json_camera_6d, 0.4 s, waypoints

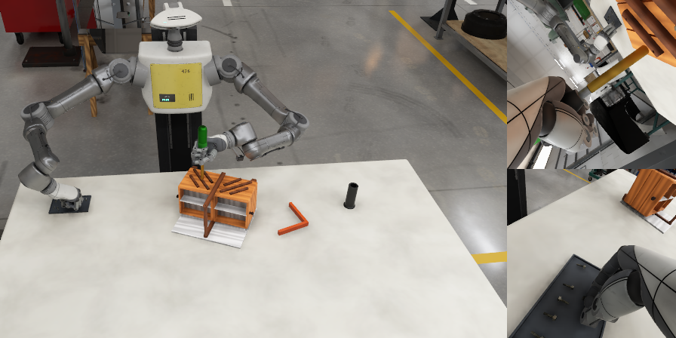R -717 148 1949, -16 66 74, 98 -1 21, 0, tips 19 45 123, 19 57 124, 7 47 75, -11 45 67. L -200 -18 1735, -31 60 -74, 95 18 -25, 0, tips 23 -64 115, 22 -42 72, 6 -40 72, -10 -37 66. Base. Camera 1333, 5 -80 -60
{"right": {"position": [-0.717, 0.148, 1.949], "rotation": [-0.145, -0.752, 0.643, 0.977, -0.005, 0.215], "gripper": 0.000, "thumb": [0.019, 0.045, 0.123], "index": [0.019, 0.057, 0.124], "middle": [0.007, 0.047, 0.075], "ring": [-0.011, 0.045, 0.067]}, "left": {"position": [-0.200, -0.018, 1.735], "rotation": [0.011, 0.780, 0.625, 0.952, 0.184, -0.246], "gripper": 0.000, "thumb": [0.023, -0.064, 0.115], "index": [0.022, -0.042, 0.072], "middle": [0.006, -0.040, 0.072], "ring": [-0.010, -0.037, 0.066]}, "base": [0.000, 0.000, 0.000]}

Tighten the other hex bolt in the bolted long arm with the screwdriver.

{"right": {"position": [-0.717, 0.148, 1.950], "rotation": [-0.145, -0.751, 0.644, 0.977, -0.005, 0.215], "gripper": 0.000, "thumb": [0.019, 0.048, 0.121], "index": [0.020, 0.055, 0.123], "middle": [0.007, 0.047, 0.075], "ring": [-0.011, 0.045, 0.067]}, "left": {"position": [-0.231, -0.054, 1.779], "rotation": [0.010, 0.781, 0.625, 0.951, 0.186, -0.248], "gripper": 0.000, "thumb": [0.025, -0.071, 0.110], "index": [0.022, -0.050, 0.061], "middle": [0.005, -0.049, 0.063], "ring": [-0.012, -0.046, 0.058]}, "base": [0.000, 0.000, 0.000]}
